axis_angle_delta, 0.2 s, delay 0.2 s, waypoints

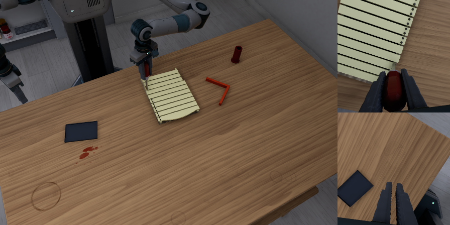R 484 -399 217, 0 0 -100, -94 -35 0, 10. L 520 134 139, 3 1 -100, 35 -94 0, 32. Base. Camera 1363 -197 1133, -50 27 -82, 46 89 2

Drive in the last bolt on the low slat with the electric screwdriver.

right position: 0.0 0.0 0.0; gripper: 0.9
left position: -0.1 0.0 -0.3; rotation: -0.87 -0.49 0.00 0.3; gripper: 0.0
base: 0.0 -0.1 0.0
